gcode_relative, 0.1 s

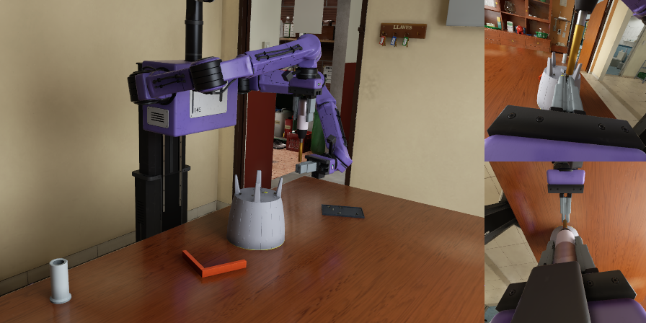R 498 36 365, 0 0 -100, 100 2 0, 35. L 500 39 195, -17 -99 1, -99 17 0, 2. Base. Camera 1288 -1297 619, -59 77 -26, 79 62 4

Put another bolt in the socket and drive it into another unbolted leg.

T1 G91 G1 X0.0 Y0.0 Z0.0 A0.0 B0.0 C0.0 S25.6
T2 G91 G1 X0.0 Y0.0 Z0.0 A0.0 B0.0 C0.0 S5.3
